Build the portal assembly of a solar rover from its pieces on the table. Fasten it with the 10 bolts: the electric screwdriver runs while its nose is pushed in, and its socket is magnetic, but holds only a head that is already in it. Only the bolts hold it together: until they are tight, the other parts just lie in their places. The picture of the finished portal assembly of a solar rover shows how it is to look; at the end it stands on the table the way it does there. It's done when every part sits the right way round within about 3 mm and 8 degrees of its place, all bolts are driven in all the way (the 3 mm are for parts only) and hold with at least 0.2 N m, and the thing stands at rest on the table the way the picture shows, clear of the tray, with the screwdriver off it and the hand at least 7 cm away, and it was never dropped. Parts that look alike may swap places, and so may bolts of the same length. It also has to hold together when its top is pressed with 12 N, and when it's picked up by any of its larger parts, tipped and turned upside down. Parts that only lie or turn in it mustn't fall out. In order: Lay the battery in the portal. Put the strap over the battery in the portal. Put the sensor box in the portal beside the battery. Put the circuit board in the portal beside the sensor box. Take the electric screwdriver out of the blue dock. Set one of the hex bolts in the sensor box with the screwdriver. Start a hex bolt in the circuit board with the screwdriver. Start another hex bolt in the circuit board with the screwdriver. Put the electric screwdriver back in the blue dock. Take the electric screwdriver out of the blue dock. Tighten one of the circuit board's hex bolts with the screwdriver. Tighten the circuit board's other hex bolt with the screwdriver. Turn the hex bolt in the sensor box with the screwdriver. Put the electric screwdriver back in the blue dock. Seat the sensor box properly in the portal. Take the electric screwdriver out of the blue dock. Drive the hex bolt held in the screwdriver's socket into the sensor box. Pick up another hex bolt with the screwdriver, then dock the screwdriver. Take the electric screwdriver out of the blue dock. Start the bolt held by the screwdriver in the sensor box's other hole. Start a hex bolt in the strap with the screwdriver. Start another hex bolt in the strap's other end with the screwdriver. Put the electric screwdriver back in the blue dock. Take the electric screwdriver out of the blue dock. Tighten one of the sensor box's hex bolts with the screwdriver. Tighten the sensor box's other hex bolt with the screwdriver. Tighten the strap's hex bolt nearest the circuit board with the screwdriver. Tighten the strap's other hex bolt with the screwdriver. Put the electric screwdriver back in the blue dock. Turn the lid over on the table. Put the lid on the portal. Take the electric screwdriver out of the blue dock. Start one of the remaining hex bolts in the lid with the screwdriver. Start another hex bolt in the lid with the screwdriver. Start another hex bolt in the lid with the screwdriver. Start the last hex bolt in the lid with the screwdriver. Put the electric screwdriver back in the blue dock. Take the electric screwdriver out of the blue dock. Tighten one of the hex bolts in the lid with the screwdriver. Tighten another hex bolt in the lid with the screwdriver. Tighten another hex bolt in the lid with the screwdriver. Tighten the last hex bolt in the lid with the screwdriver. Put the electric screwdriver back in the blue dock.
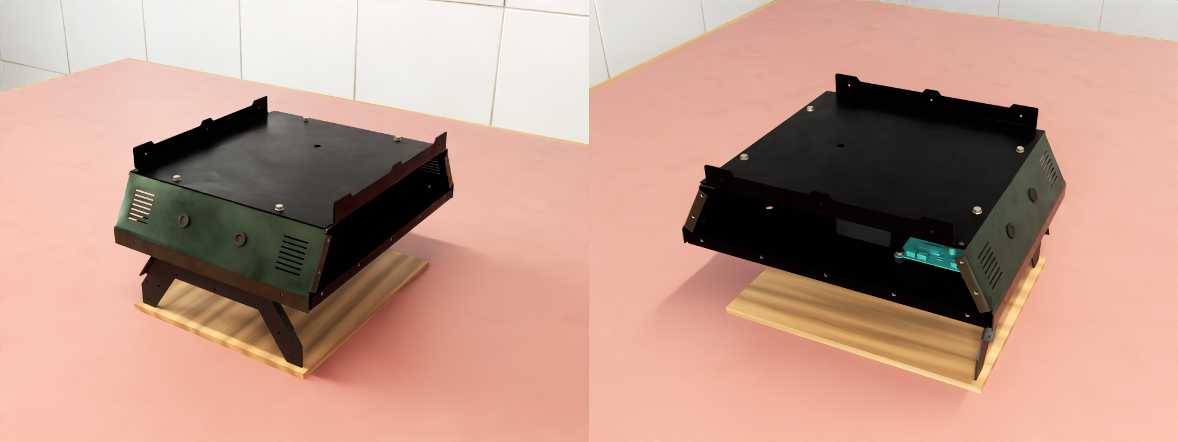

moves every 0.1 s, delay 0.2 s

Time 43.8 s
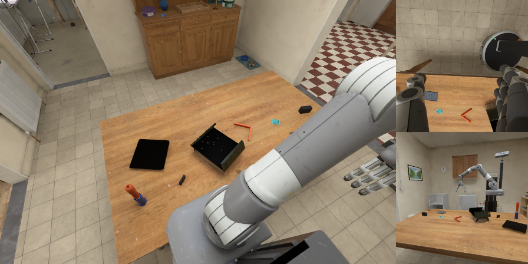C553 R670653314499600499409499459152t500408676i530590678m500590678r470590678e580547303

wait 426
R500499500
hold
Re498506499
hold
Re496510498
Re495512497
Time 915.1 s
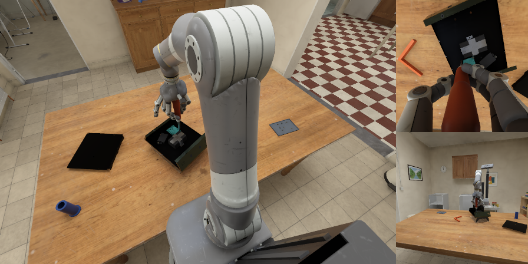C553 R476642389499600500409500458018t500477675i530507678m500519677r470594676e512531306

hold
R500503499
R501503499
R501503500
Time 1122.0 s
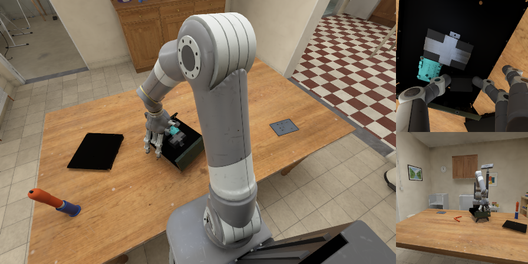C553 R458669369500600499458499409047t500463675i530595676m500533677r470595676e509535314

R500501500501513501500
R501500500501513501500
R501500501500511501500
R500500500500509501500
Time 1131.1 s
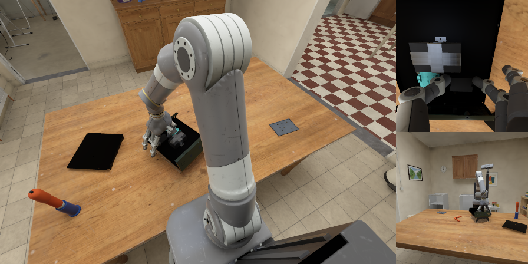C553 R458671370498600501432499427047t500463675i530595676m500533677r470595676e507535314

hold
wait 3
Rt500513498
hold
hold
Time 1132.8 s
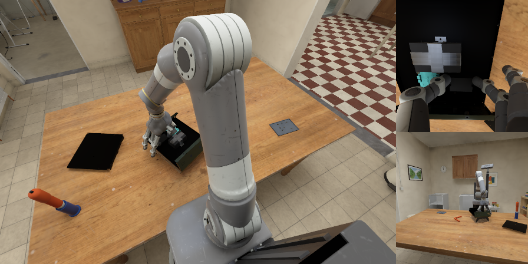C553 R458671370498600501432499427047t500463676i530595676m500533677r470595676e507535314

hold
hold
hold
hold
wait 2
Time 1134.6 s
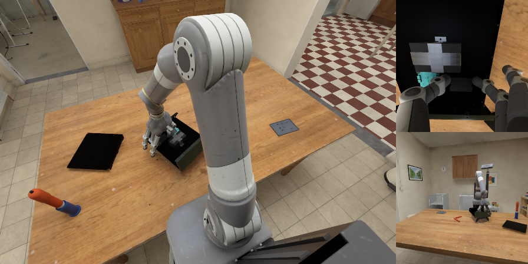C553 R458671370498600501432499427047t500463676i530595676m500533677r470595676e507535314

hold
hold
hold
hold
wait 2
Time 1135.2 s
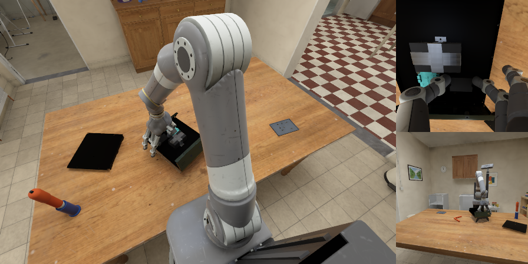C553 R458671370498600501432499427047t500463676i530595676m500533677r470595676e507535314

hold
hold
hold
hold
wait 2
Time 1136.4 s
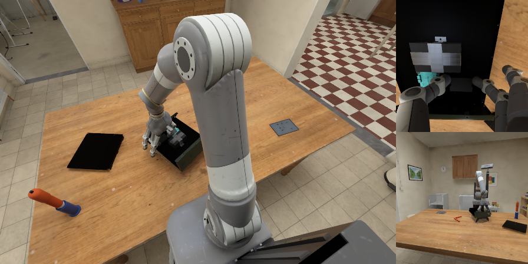C553 R458671370498600501432499427047t500463676i530595676m500533677r470595676e507535314

hold
hold
hold
Rt500512497m500482495
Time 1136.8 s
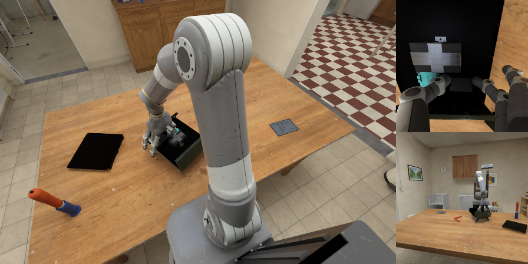C553 R458671370498600501432499427047t500463676i530595676m500533677r470595676e507535314

Rt500509498i500499500m500488497
Rt500506499m500491498
Rt500504499m500494499
Rt500503499i500504498m500495499r500503499
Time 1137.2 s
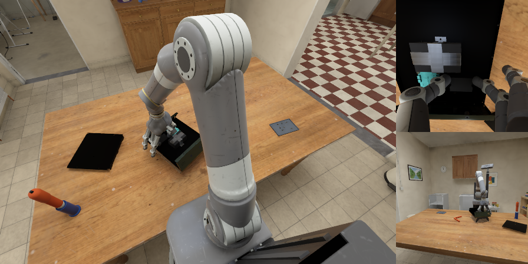C553 R458671370498600501432499427047t500463676i530594677m500533678r470595676e507535314

Rt500503499i500508496m500496499r500507497
Rt500502500i500511495m500497500r500510495
Ri500512494m500498500r500511494
Rt500502500i500510494r500510494
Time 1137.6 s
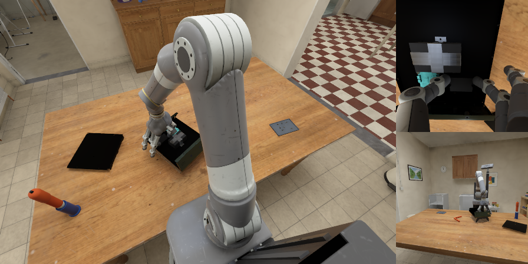C553 R458671370498600501432499427049t500462676i530599674m500534678r470600674e507535314

Ri500509494r500509494
Rt500502500i500507495m500498500r500507495
Ri500506496r500506496
Ri500505497r500505497
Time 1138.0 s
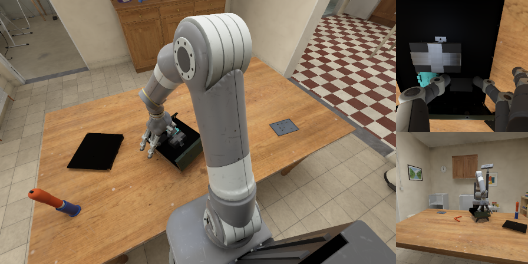C553 R458671370498600501432499427050t500462676i530612667m500535678r470612667e507535314

Rt500501500i500502499m500499500r500502499
Rt500501500i500497502r500497502
Rt500499500m500501500
Rt500497500m500503500
Rt500496500m500504500r500499500
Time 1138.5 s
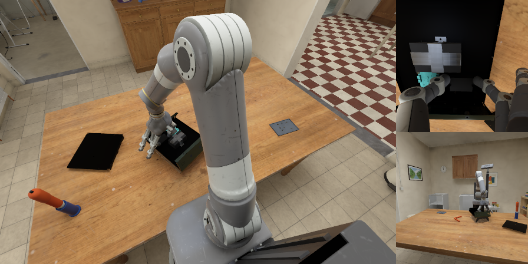C553 R458671370498600501432499427051t500461676i530614665m500535678r470614665e507535314

Rt500497500m500503500
Rt500499500i500502498r500503498
Ri500506495r500507495
Ri500508494r500508494
Ri500508494r500507495
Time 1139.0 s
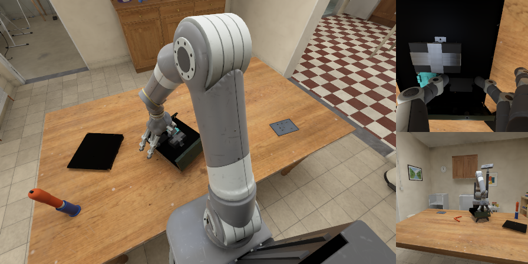C553 R458671370498600501432499427057t500458676i530614665m500539678r470614665e507535314

Ri500505496r500505496
hold
Ri500501499r500501499
Ri500501499
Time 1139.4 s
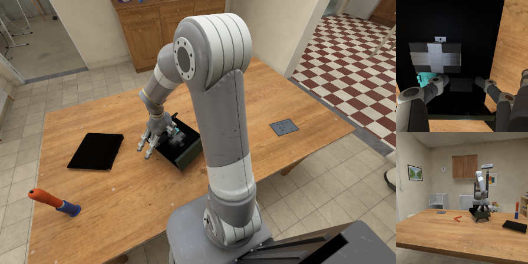C553 R458671370498600501432499427057t500459676i530624658m500539678r470624658e507535314

hold
hold
hold
hold
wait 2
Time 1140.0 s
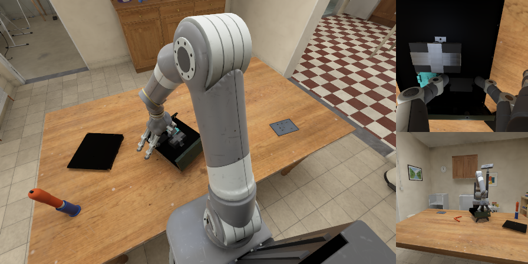C553 R458671370498600501432499427057t500459676i530625657m500539678r470624657e507535314

hold
hold
hold
hold
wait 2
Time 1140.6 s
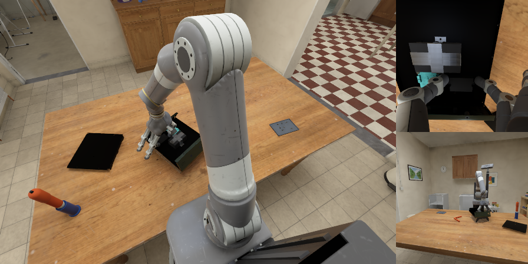C553 R458671370498600501432499427057t500459676i530625657m500539678r470624657e507535314

hold
hold
hold
hold
hold
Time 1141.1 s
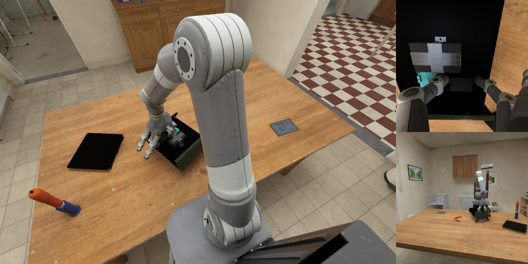C553 R458671370498600501432499427057t500459676i530625657m500539678r470624657e507535314

hold
hold
hold
hold
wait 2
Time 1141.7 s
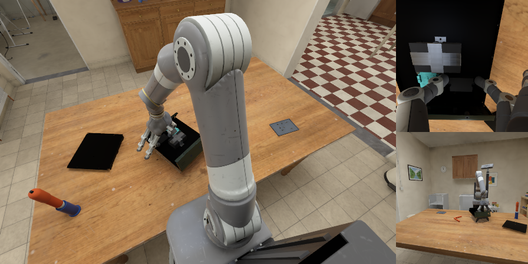C553 R458671370498600501432499427057t500459676i530625657m500539678r470624657e507535314

hold
hold
hold
hold
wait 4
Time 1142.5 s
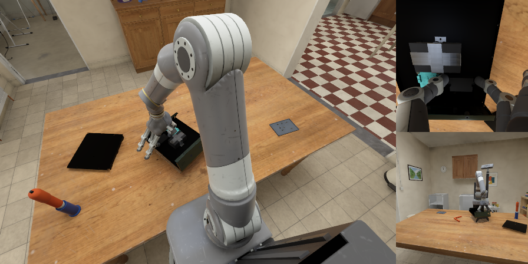C553 R458671370498600501432499427057t500459676i530625657m500539678r470624657e507535314

hold
hold
hold
hold
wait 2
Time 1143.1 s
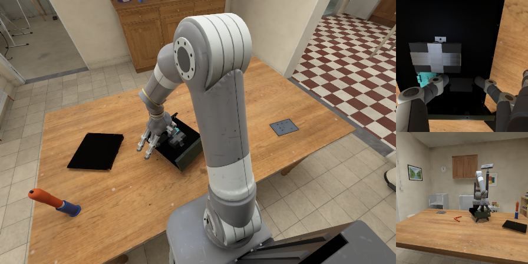C553 R458671370498600501432499427057t500459676i530625657m500539678r470624657e507535314

hold
hold
hold
hold
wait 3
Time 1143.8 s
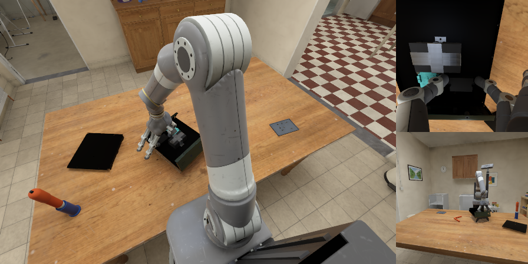C553 R458671370498600501432499427057t500459676i530625657m500539678r470624657e507535314

hold
hold
hold
hold
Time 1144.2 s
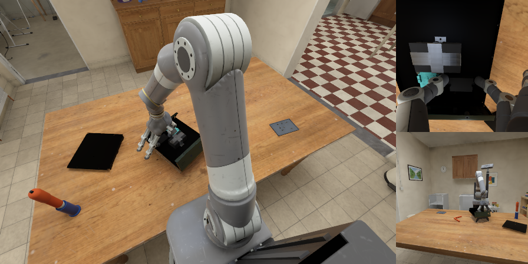C553 R458671370498600501432499427057t500459676i530625657m500539678r470624657e507535314

hold
hold
hold
hold
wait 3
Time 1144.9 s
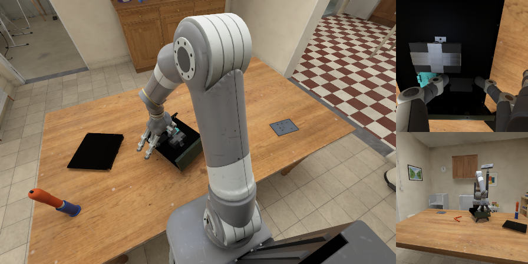C553 R458671370498600501432499427057t500459676i530625657m500539678r470624657e507535314

hold
hold
hold
hold
hold
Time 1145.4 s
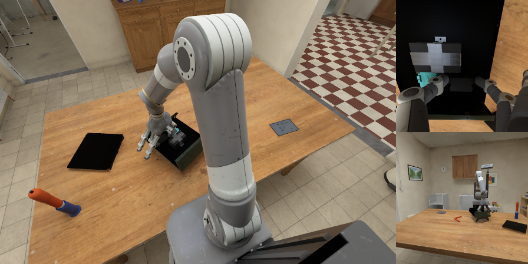C553 R458671370498600501432499427057t500459676i530625657m500539678r470624657e507535314

R500496500
R500490500
R501483500
R501479501
R500474501
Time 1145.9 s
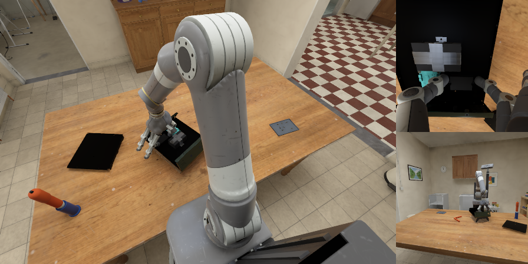C553 R458669370498600501431499427057t500459676i530625657m500539678r470624657e508534313

R500469500
R500472500
R500480500
R500490500
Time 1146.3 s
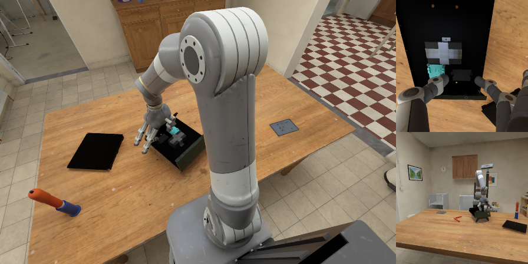C553 R458658370497600501432499427057t500459676i530625657m500539678r470624657e511531306

hold
hold
hold
hold
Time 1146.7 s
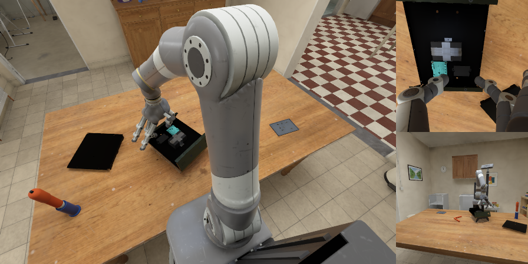C553 R458652370498600501432499427057t500459676i530625657m500539678r470624657e512530304

hold
hold
hold
hold
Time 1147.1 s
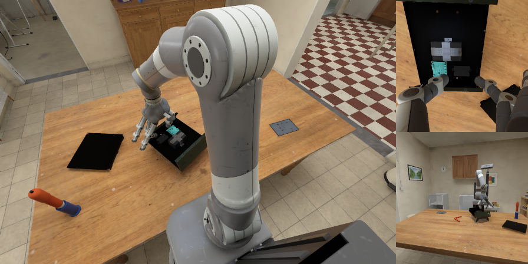C553 R458652370498600501432499427057t500459676i530625657m500539678r470624657e512530304

hold
hold
hold
hold
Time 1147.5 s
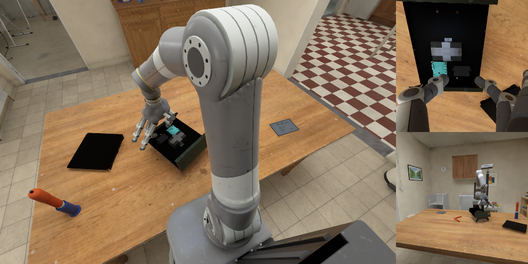C553 R458652370498600501431499427057t500459676i530625657m500539678r470624657e512530304

hold
hold
hold
hold
hold
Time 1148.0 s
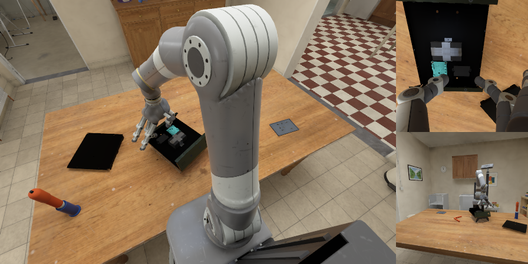C553 R458652370498600501431499427057t500459676i530625657m500539678r470624657e512530304

hold
hold
hold
hold
hold
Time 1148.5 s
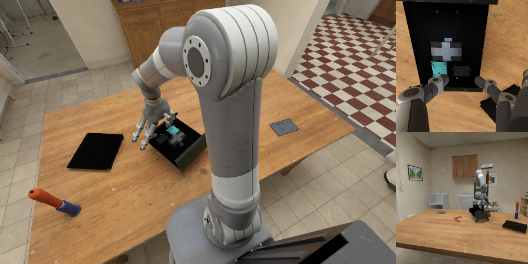C553 R458652370498600501431499427057t500459676i530625657m500539678r470624657e512530304

hold
hold
hold
hold
hold
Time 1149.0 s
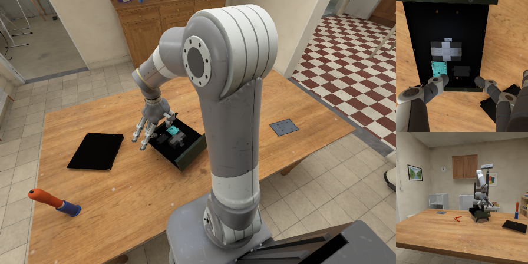C553 R458652370498600501431499427057t500459676i530625657m500539678r470624657e512530304

hold
hold
hold
hold
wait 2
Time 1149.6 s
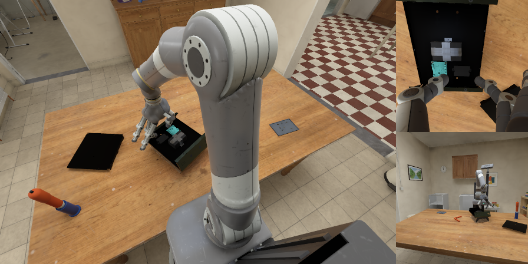C553 R458652370498600501431499427057t500459676i530625657m500539678r470624657e512530304

hold
hold
hold
hold
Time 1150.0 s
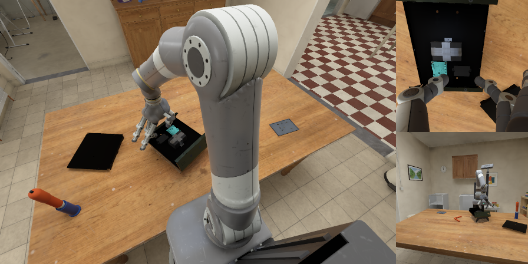C553 R458652370498600501431499427057t500459676i530625657m500539678r470624657e512530304

hold
hold
hold
hold
hold
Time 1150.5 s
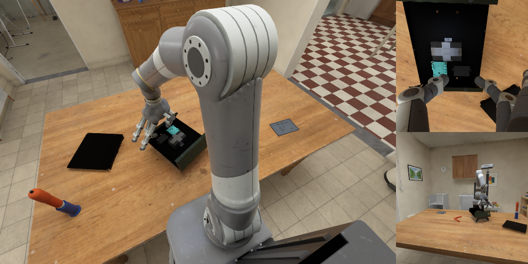C553 R458652370498600501432499427057t500459676i530625657m500539678r470624657e512530304

hold
hold
hold
hold
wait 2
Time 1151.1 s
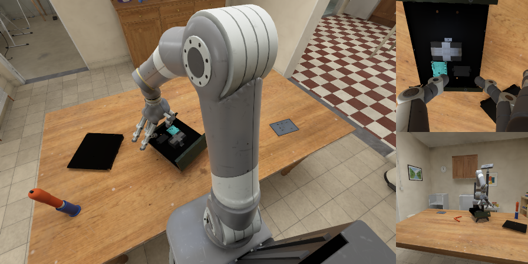C553 R458652370498600501432499427057t500459676i530625657m500539678r470624657e512530304

hold
hold
hold
hold
hold
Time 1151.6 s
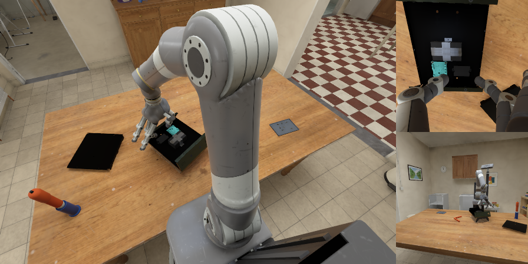C553 R458652370498600501431499427057t500459676i530625657m500539678r470624657e512530304

hold
hold
hold
hold
hold
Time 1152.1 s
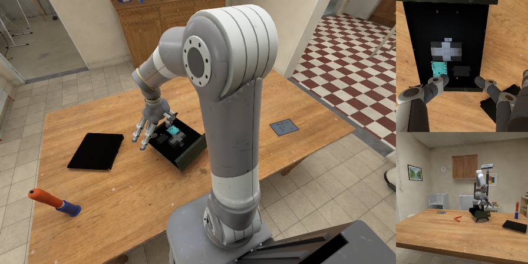C553 R458652370498600501431499427057t500459676i530625657m500539678r470624657e512530304

hold
hold
hold
hold
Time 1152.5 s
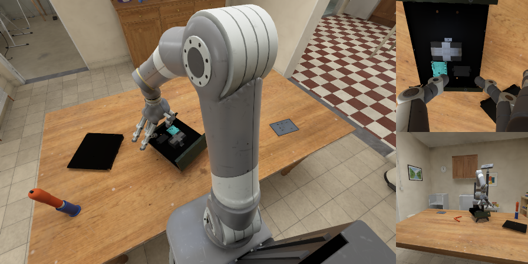C553 R458652370498600501431499427057t500459676i530625657m500539678r470624657e512530304

hold
hold
hold
hold
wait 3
